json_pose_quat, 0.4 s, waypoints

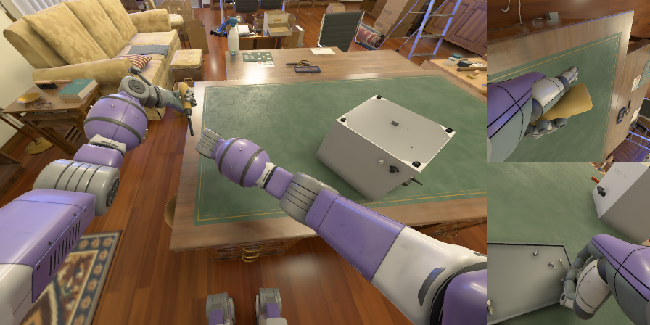R 522 -38 5, 0 0 -100, 25 -97 0, 0, tips 18 38 106, 20 51 108, 7 45 63, -10 43 56. L 747 110 205, 47 -88 6, -31 -10 95, 0, tips 65 -96 79, 21 -32 81, 5 -27 65, -12 -29 60. Base. Head -5 54. Camera 159 -7 544, 59 -5 -81, -9 -100 0
{"right": {"position": [0.522, -0.038, 0.005], "rotation": [0.000, -0.992, -0.127, 0.001], "gripper": 0.000, "thumb": [0.018, 0.038, 0.106], "index": [0.020, 0.051, 0.108], "middle": [0.007, 0.045, 0.063], "ring": [-0.010, 0.043, 0.056]}, "left": {"position": [0.747, 0.110, 0.205], "rotation": [0.670, 0.682, 0.055, 0.287], "gripper": 0.000, "thumb": [0.065, -0.096, 0.079], "index": [0.021, -0.032, 0.081], "middle": [0.005, -0.027, 0.065], "ring": [-0.012, -0.029, 0.060]}, "base": [0.000, 0.000, 0.000], "head": [-0.091, 0.941]}

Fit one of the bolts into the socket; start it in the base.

{"right": {"position": [0.519, -0.040, -0.002], "rotation": [-0.003, -0.994, -0.109, 0.002], "thumb": [0.018, 0.042, 0.104], "index": [0.020, 0.047, 0.105], "middle": [0.007, 0.044, 0.063], "ring": [-0.010, 0.042, 0.056]}, "left": {"rotation": [0.669, 0.684, 0.056, 0.286], "thumb": [0.064, -0.095, 0.080], "index": [0.022, -0.032, 0.074], "middle": [0.005, -0.029, 0.061], "ring": [-0.012, -0.031, 0.057]}}
